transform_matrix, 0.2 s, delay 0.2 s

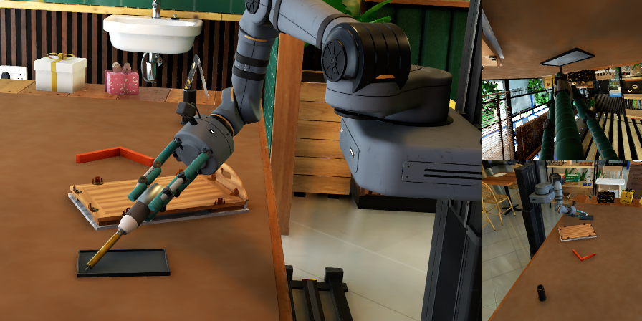R 484 -8 83, 52 72 -47, -80 22 -55, 37. Base. Camera 337 1227 528, -1 -96 -28, -100 -1 6
matrix: 0.291 -0.804 0.519 0.484 -0.662 0.222 0.716 -0.008 -0.691 -0.551 -0.468 0.083; gripper: 0.037
base: 0.000 0.000 0.000

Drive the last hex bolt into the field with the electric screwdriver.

matrix: 0.292 -0.802 0.521 0.476 -0.658 0.226 0.718 -0.023 -0.694 -0.553 -0.462 0.084; gripper: 0.020
